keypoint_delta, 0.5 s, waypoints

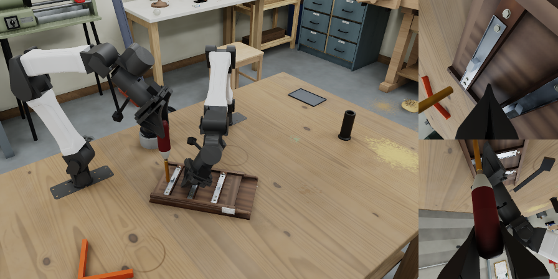R -137 540 811, 69 70 -16, 22 1 97, 35. L -96 751 826, -53 81 -26, 82 57 9, 0. Camera 782, -1 58 82, 100 2 0

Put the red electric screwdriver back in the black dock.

R500500500501501505499500496 L500500500500500500500500500
